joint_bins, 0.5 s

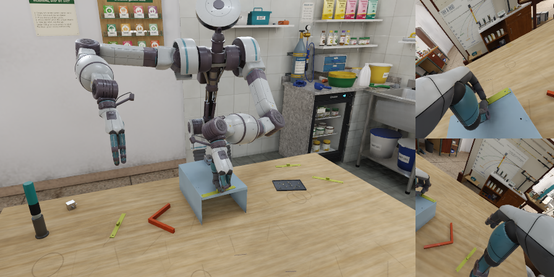R joints 37 99 -36 108 82 -39 20, 581 -605 309, 0 0 -100, 100 0 0, 119, tips 21 -13 152, 30 130 154, 6 130 154. L joints 64 -1 -65 82 8 -87 71, 722 -245 143, 4 -7 -100, -99 -11 -3, 0, tips 25 -46 133, 27 -69 136, 9 -56 78. Torso joints 530. Base. Camera 1628 -609 752, -88 31 -37, 33 94 -1

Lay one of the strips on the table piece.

128 128 128 128 128 128 128 255 128 128 128 128 128 128 128 128 128 127 128 128 129 127 127 129 0 128 128 128 128 127 129 128 128 128 128 128 128 128
